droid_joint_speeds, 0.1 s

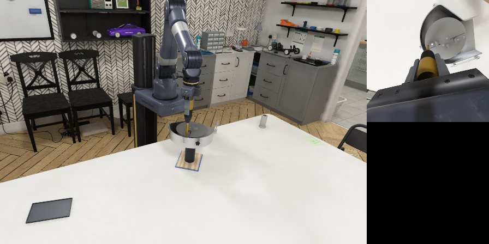R joints 25 32 82 0 67 -53, 474 -198 320, -1 0 -100, -47 88 0, 36. Torso joints 586. Base. Camera 1176 -892 776, -64 61 -46, 67 74 5

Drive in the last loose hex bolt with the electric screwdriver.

[0.01, -0.03, -0.02, 0.00, 0.05, -0.01, 1.00, 0.000, 0.000, 0.000, 0.00]
